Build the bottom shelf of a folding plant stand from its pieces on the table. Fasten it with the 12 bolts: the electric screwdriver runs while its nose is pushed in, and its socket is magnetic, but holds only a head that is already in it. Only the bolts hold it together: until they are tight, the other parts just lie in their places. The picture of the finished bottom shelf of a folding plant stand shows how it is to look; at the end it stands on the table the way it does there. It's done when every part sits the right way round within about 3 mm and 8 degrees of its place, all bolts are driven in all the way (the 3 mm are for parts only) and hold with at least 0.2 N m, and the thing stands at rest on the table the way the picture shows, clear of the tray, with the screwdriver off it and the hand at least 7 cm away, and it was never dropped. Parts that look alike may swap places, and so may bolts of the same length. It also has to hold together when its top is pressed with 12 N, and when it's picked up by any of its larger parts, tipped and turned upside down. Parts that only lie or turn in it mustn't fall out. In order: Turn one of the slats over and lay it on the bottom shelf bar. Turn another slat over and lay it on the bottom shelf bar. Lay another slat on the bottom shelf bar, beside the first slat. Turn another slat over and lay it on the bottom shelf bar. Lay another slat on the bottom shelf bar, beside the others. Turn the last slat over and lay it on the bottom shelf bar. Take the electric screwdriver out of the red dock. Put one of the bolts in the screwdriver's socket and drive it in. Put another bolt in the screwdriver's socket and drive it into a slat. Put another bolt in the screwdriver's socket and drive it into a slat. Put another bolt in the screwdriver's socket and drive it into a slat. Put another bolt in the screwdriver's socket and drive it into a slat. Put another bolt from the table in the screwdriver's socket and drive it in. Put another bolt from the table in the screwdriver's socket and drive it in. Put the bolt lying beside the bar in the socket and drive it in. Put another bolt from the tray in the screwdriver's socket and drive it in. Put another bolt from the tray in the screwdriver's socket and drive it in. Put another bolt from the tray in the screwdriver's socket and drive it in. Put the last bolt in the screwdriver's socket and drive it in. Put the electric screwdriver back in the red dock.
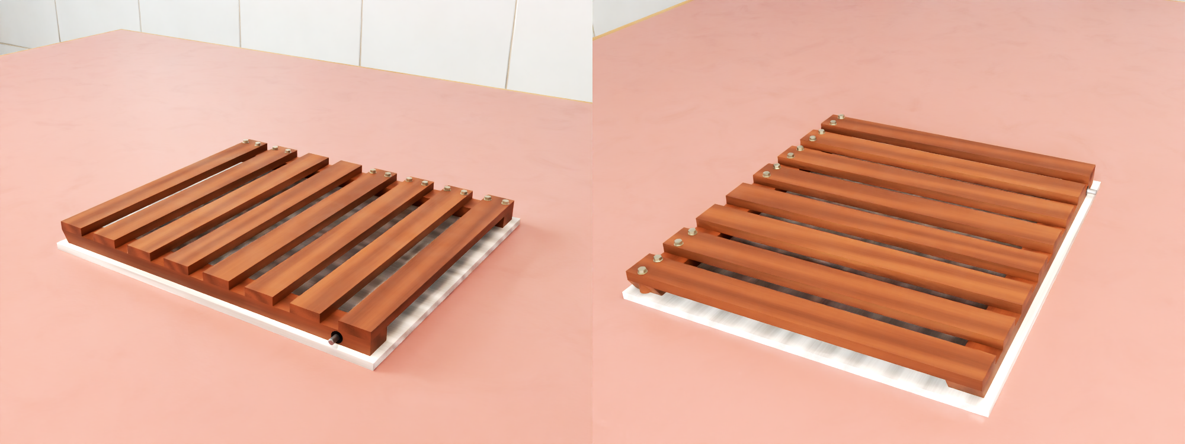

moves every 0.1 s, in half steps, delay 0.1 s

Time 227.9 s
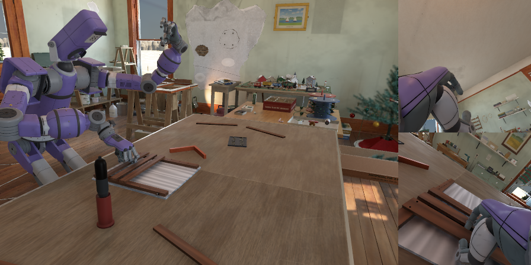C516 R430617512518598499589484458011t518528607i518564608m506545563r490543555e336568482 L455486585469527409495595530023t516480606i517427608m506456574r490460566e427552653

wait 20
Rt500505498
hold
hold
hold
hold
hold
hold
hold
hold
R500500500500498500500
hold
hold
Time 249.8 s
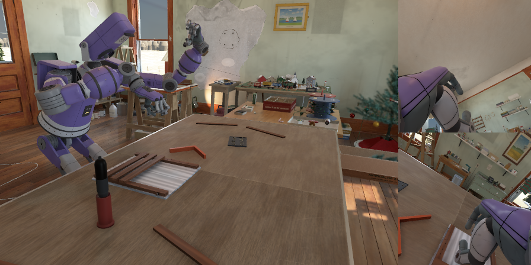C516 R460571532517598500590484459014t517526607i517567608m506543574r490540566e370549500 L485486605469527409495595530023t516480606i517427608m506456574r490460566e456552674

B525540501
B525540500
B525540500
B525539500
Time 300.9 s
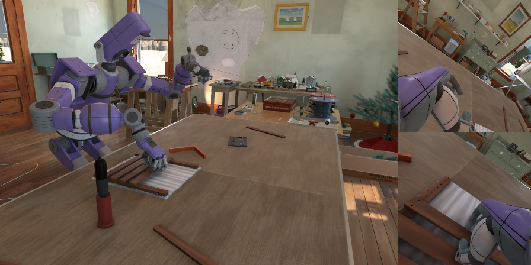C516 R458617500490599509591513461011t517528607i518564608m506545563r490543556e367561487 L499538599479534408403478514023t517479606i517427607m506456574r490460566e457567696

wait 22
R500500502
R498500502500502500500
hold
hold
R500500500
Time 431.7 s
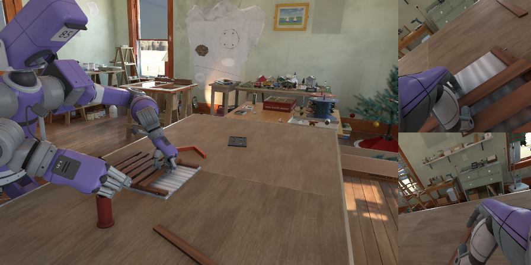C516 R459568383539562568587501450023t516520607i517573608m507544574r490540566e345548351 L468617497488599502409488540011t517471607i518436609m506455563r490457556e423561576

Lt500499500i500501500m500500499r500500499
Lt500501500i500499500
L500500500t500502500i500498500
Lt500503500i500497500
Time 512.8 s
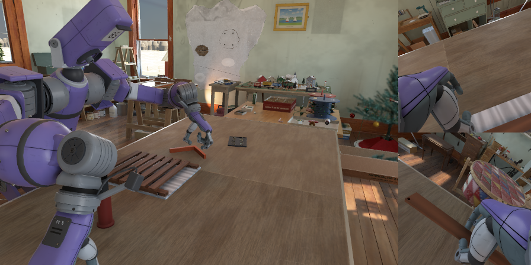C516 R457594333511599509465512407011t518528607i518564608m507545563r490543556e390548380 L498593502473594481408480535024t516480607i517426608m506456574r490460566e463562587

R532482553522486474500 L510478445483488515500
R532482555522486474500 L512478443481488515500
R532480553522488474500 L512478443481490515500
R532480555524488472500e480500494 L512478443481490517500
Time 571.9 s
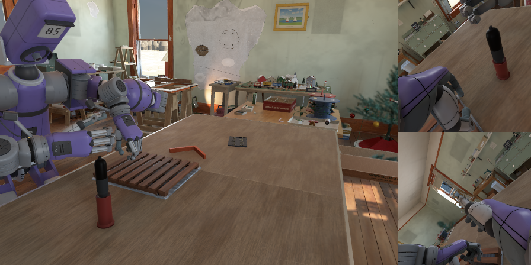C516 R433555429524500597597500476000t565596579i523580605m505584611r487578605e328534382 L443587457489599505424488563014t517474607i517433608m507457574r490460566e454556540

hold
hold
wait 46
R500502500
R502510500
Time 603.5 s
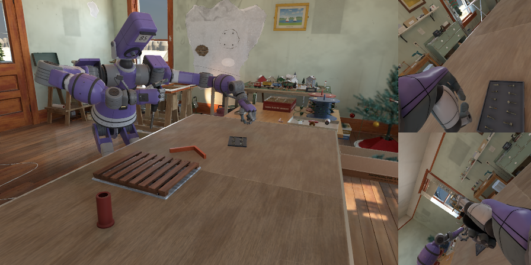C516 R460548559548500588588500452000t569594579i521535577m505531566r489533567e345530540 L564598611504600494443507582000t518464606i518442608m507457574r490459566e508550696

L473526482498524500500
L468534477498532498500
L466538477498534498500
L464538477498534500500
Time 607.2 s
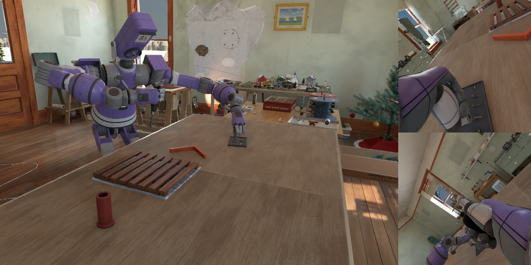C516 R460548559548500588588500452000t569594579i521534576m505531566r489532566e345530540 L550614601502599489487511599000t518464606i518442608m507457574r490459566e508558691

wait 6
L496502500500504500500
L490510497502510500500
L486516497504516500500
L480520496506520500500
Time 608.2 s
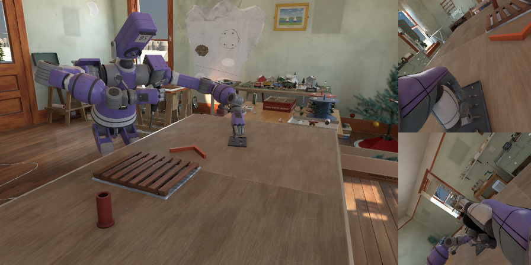C516 R460548559548500588588500452000t569594579i521534576m505531565r489531566e345530540 L549615601501599490490510599000t518464606i518442608m507457574r490459566e508558690

L480522496504520500500
L488520499502514500500
L496516500
L498512500
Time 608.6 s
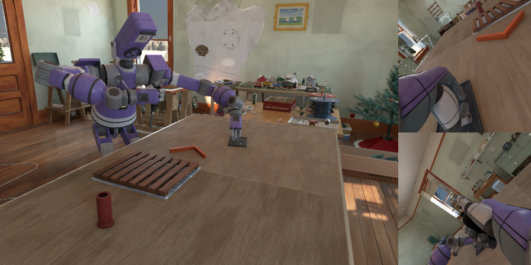C516 R460548559548500588588500452000t569594579i521534576m505531565r489531566e345530540 L545619600500600492504508600000t518464606i518442608m507457574r490459566e508561688

L498508500
hold
L500502502
hold
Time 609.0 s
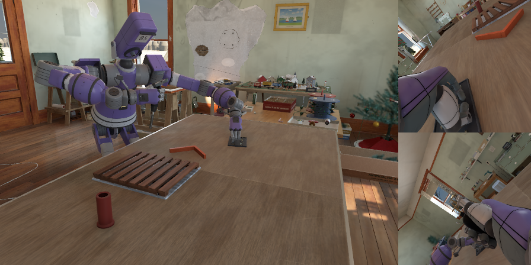C516 R460548559548500588588500452000t569594579i521534576m505531565r489531566e345530540 L545621600500600492504508600000t518464606i518442608m507457574r490459566e508561687

hold
Lt500500501
hold
hold
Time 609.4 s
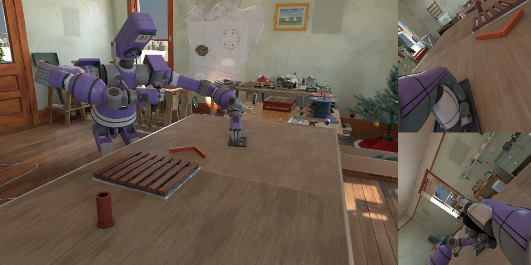C516 R460548559548500588588500452000t569594579i521534576m505531565r489531566e345530540 L545621600500600493504507600000t518463606i518442608m507457574r490459566e508561687

Lt499501501
L500500500
Li500501500
Lt500496500i501505500
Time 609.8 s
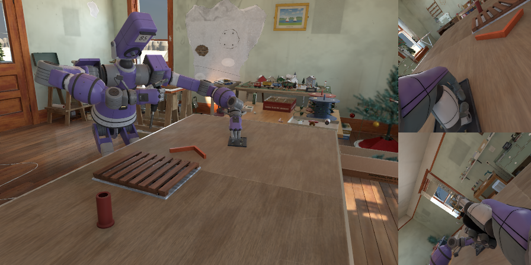C516 R460548559548500588588500452000t569594579i521534576m505531565r489531566e345530540 L545621600500600493504507600000t517464607i518442608m507457574r490459566e508561687

L502500500
Lt500496500i500505500
L500498498t500496500i500504500
Lt500500499i500502499
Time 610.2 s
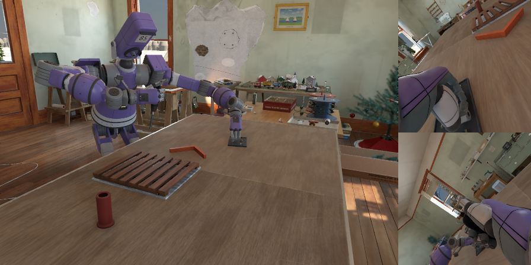C516 R460548559548500588588500452000t569594579i521534576m505531565r489531566e345530540 L545621600500600493504507600000t517460607i519447608m507457574r490459566e508561687

Lt501498497i501504497m500500498r500500498
Lt501495496i501506496m500500497r500500497
Li501505497m500500497
Lm500500497r500500497
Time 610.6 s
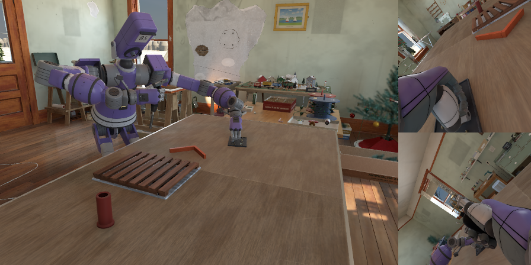C516 R460548559548500588588500452000t569594579i521534576m505531565r489531566e345530540 L545621600500600492504507600000t518460606i519448608m507457572r490459564e508561687

Lm500500497r500500497
Lm500500497
Lm500500497r500499497
Lm500500497
Lm500500497r500499497
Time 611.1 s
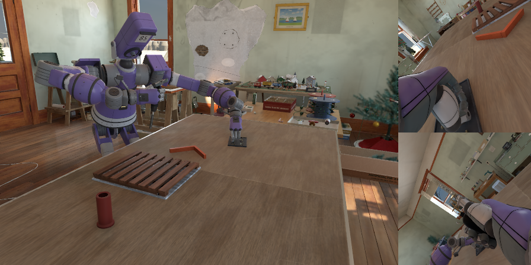C516 R460548559548500588588500452000t569594579i521534576m505531565r489531566e345530540 L545621600500600492504508600000t518460606i519448608m507456567r490459560e508561687

L500498500m500500497r500499497
L500494500
L500488502i501505497m500499498r500499498
L502482502
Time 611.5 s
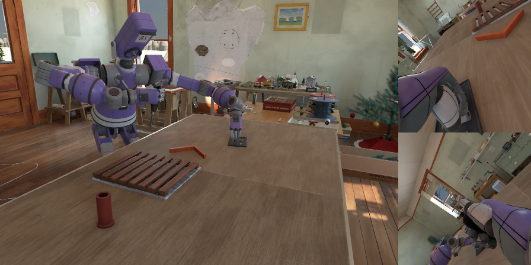C516 R460548559548500588588500452000t569594579i521534576m505531565r489531566e345530540 L545620600500600492504507600000t518460606i519448608m507456564r490458556e508561687

L502478500
L500476498
L500484500
L500492500
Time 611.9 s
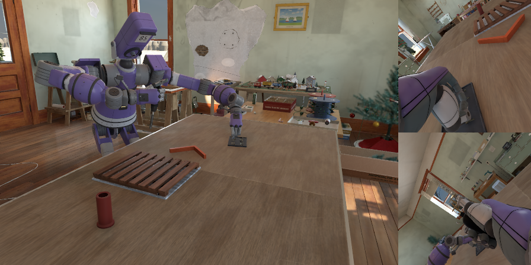C516 R460548559548500588588500452000t569594579i521534576m505531565r489531566e345530540 L545616600500600492504508600000t518460606i519448608m507455563r490457555e508559688

hold
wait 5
Li501506496
Lt501489494i502510493m500500501r500500501
Lt502484490i503514490
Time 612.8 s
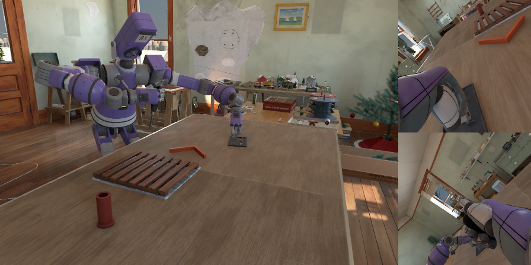C516 R460548559548500588588500452000t569594579i521534576m505531565r489531566e345530540 L546615600500600492504508600000t518460606i519448608m507455563r490457555e508559688

Lm499500500
Li503515489
hold
Lr500500499
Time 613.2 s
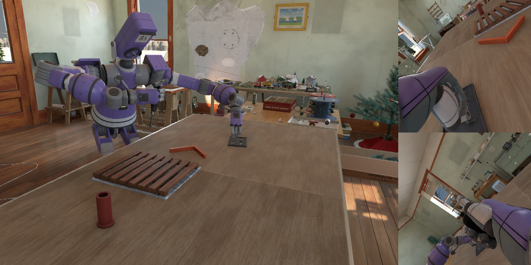C516 R460548559548500588588500452000t569594579i521534576m505531565r489531566e345530540 L546615600500600492504508600000t517460606i519447608m506455563r490457556e508559688

hold
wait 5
L500492500
L500478500
L492466495500504494500
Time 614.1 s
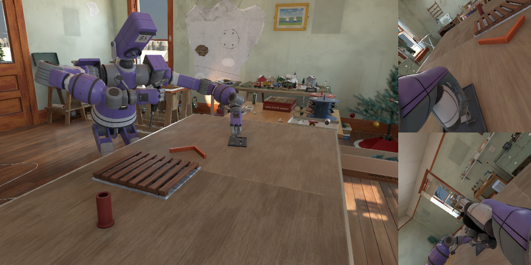C516 R460548559548500588588500452000t569594579i521534576m505531565r489531566e345530540 L545615600500600493504507600000t517460606i519447608m506455563r490457555e508559688

L477460488501510484500e503476512
L467468481500516474500
L463478479500520470500
L462486477500520470500
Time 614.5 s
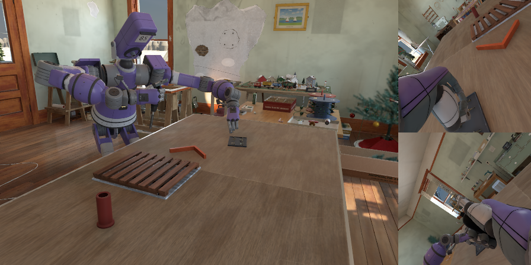C516 R460548559548500588588500452000t569594579i521534576m505531565r489531566e345530540 L542607598511599492511506599000t517460606i519447608m506455563r490457555e509555690

L460488477498520470500
L460488479498520470500
L460488479500518468500
L458488479500520468500
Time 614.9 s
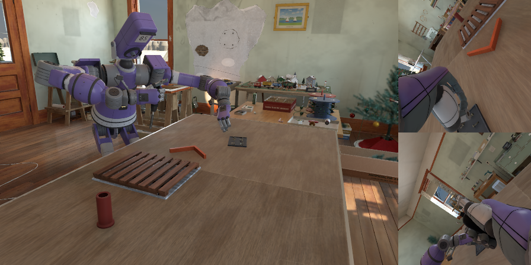C516 R460548559548500588588500452000t569594579i521534576m505531565r489531566e345530540 L534604593532594489527502596000t517460606i519447608m506455563r490457555e509554692

L461488481500520470500
L461490481498520468500
L462492479498520468500
L462492479500520470500
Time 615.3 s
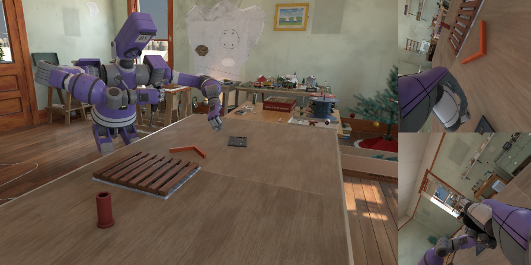C516 R460548559548500588588500452000t569594579i521534576m505531565r489531566e345530540 L527601588552584483540494591000t517460606i519447608m506455563r490457555e509555691

L461490481500520468500
L459490481500520468500
L460490479498520468500
L462488479498518468500
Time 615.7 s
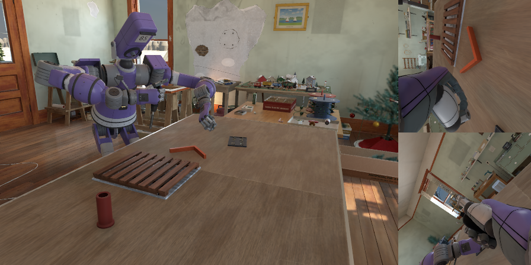C516 R460548559548500588588500452000t569594579i521534576m505531565r489531566e345530540 L519598584567570474551483585000t517460606i519447608m506455563r490457555e509557689

L463488479500518468500e502506478
L463490479500520468500
L463490481500520468500
L463492481500520470500
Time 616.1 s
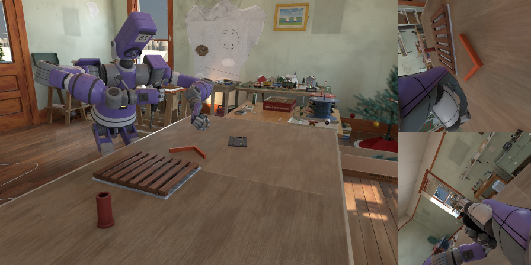C516 R460548559548500588588500452000t569594579i521534576m505531565r489531566e346530540 L511595578577552463557470577000t517459606i519447608m506455563r490457555e509559684

L467490481498518470500
L469490484498516472500
L479494488500512480500
L487496493501508488500
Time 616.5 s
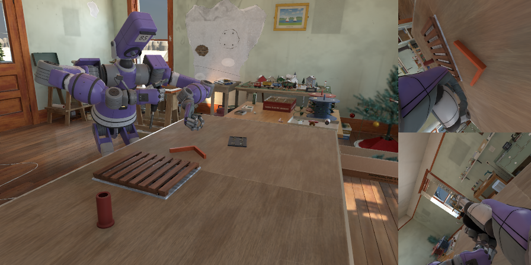C516 R460548559548500588588500452000t569594579i521534576m505531565r489531566e346530540 L505593575581536454559459570000t517459606i519447608m506455563r490457555e509562680

L494500498
hold
L500500500
hold
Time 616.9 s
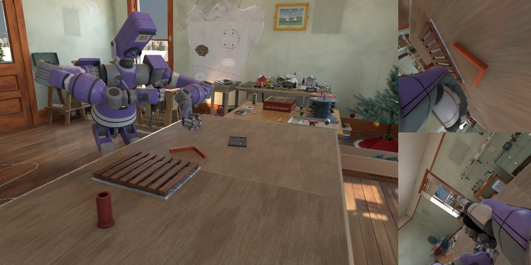C516 R460548559548500588588500452000t569594579i521534576m505531565r489531566e346530540 L502592573581530450559454567000t517459606i519448608m506455563r490457555e509563679

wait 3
Ri501500495
Ri500500496m500501496r500500497
Ri500500497m500501497
hold
Rr500500498
Rm500501497
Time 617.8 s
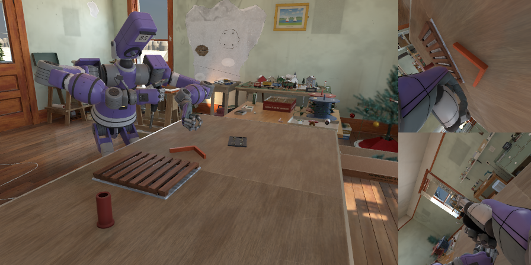C516 R460548559548500588588500452000t569594579i521534577m505531566r489531566e346530540 L502592573581530450559455567000t517459606i519448608m506455563r490457555e509563679

Ri500500497
hold
hold
Lt503485491
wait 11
Rm500501497
hold
hold
hold
hold
hold
hold
hold
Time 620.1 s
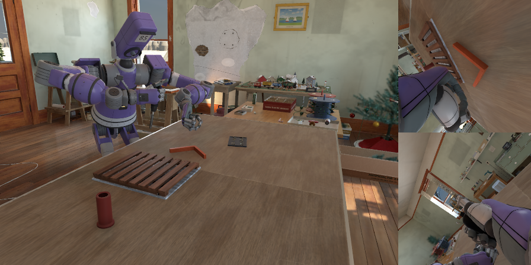C516 R460548559548500588588500452000t569594579i521535577m505531566r489531566e346530540 L502592573581530450559455567000t517459606i519447608m506455563r490457555e509563679

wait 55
R502498500
R512496501504500498500
R526490502508502495500
R550482506517502491500
R572472508525504488500
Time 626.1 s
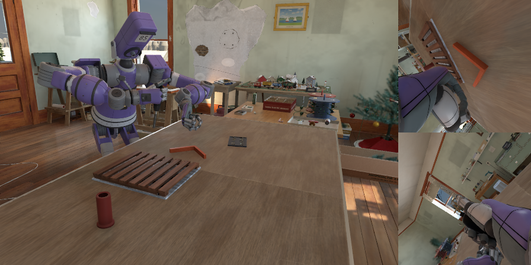C516 R464546559549494587587500451000t569594579i521535577m505531566r489531566e348531539 L502592573581530450558454567000t517459606i519447608m506455563r490457555e509563679

R584468506529504484500
R588468505531504482500
R588466507533506483500
R590462509533506483500
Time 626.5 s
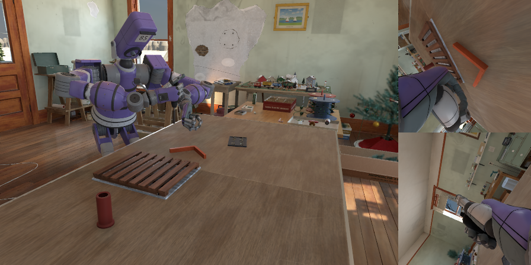C516 R480540560548473583587500450000t569594579i521535577m505531566r489531566e363541539 L502592573581530450558454567000t517459606i519447608m506455563r490457555e509563678

R588462509533506483500
R588464509533506483500e596544535
R585472513533506485500
R577482514529506486500
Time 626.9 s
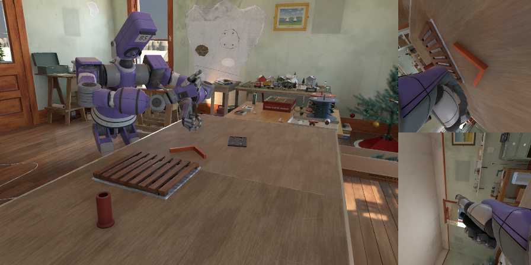C516 R499531562545447572585502448000t569594579i521535577m505531566r489531566e383551544 L502592573581530450558454567000t517459606i519447608m506455563r490457555e509563678

R559506519521504492500
R537528521510502495500
R519534517 Lt504485491
R509530515
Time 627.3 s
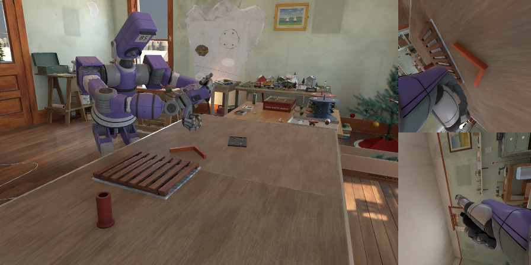C516 R511532566542433562584503446000t569594579i521535577m505531566r489531566e398558553 L502592573581530450558455567000t517459606i519447608m506455563r490457555e509563678

R503518508
hold
hold
R500498502
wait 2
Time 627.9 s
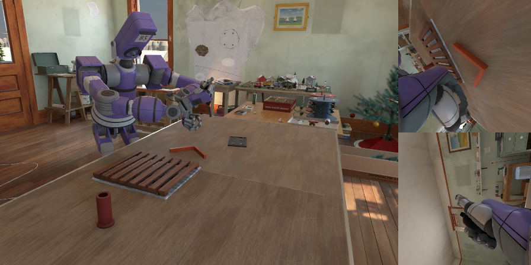C516 R512536567542433561584503446000t569594579i521535577m505531566r489531566e399561555 L502592573581530450559455567000t518459606i519447608m506455563r490457555e509563679

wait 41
Li504515488
hold
hold
hold
hold
hold
hold
hold
hold
hold
hold
hold
hold
hold
hold
hold
hold
hold
hold
hold
hold
hold
hold
hold
hold
hold
hold
hold
L502500500
L510496503
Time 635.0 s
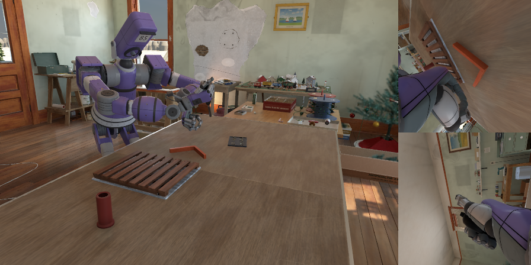C516 R512535567542433561584503446000t569594579i521535577m505531566r489531566e399561555 L502592573581530450559455567000t518459606i519447608m506455563r490457555e509563679

L520492506
L535488511498500500500
L547484516
L549482516498500502500
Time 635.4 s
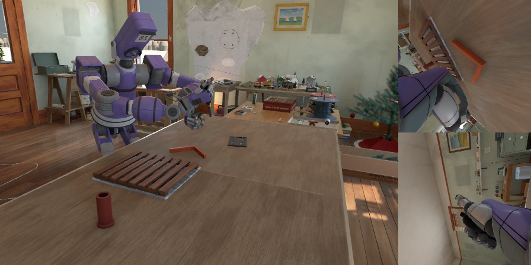C516 R512535567542433561584503446000t569594579i521535577m505531566r489531566e399561555 L507591574581530450558455567000t518459606i519447608m506455563r490457555e509560682

L547480512
L532478504
L512478497
L502482494500496498500
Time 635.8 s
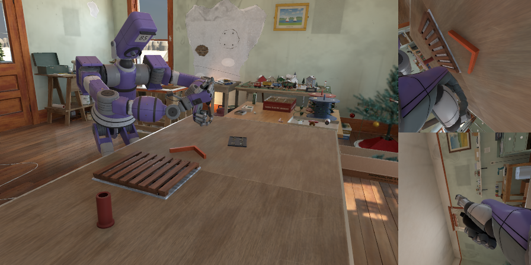C516 R512535567542433561584503446000t569594579i521535577m505531566r489531566e399561555 L516586577581530449559456568000t518459606i519447608m506455563r490457555e509556687

L498488494498492496500
L496492496496490494500
L496494496498490496500
hold
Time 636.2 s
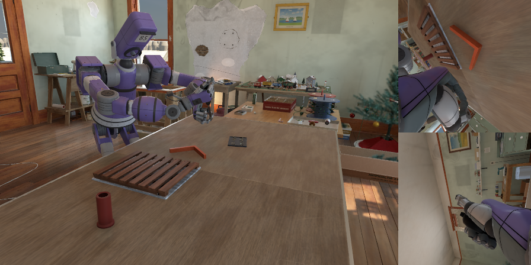C516 R512535567542433561584503446000t569594579i521535577m505531566r489531566e399561555 L516583576584527453554455571000t518459606i519447608m506455563r490457555e510557685

L498496500500500500500
Lt503485491
L500498500500504500500
L498498498
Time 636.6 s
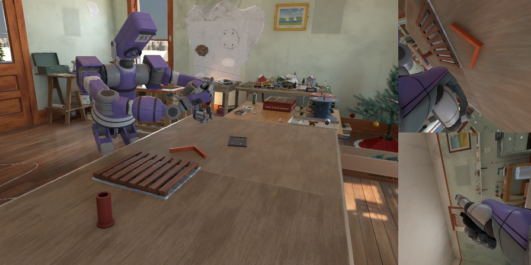C516 R512535567542433561584503446000t569594579i521535577m505531566r489531566e399561555 L516583575585527455553455572000t518459606i519447608m506455563r490457555e510557684

L498498500500502502500
L498498500500502502500
L498500500
L498500498
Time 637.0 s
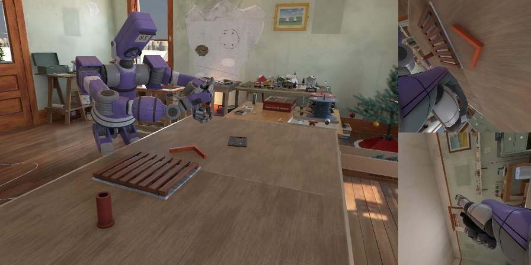C516 R512535567542433561584503446000t569594579i521535577m505531566r489531566e399561555 L516582575584528453554456571000t518459606i519447608m506455563r490457555e510556684

R500498500502500500500 L498502496500502500500
L502500496
L504500496502502502500
L506498498
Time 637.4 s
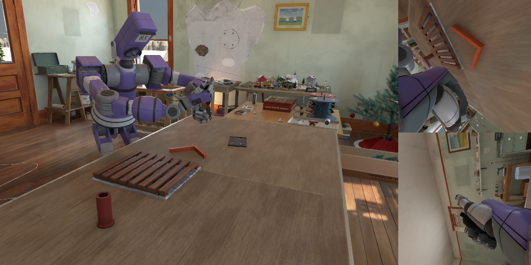C516 R512535567542433561584504446000t569594579i521535577m505531566r489531566e399561555 L515583575583528452555456570000t518459606i519447608m506455563r490457555e510557684

L504498502
L502496506
L500496506500502500500
L498498506
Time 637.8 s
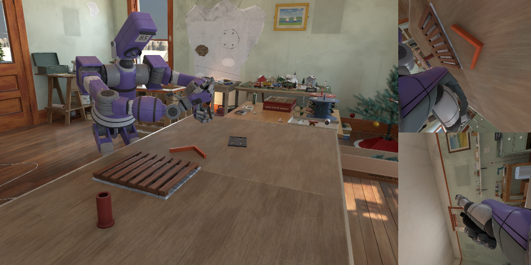C516 R512535567542433561584504446000t569594579i521535577m505531566r489531566e399561555 L516582575583529452556455570000t518459606i519447608m506455563r490457555e510556684

L496498504
L494500502
L494500498500502502500
L498502496
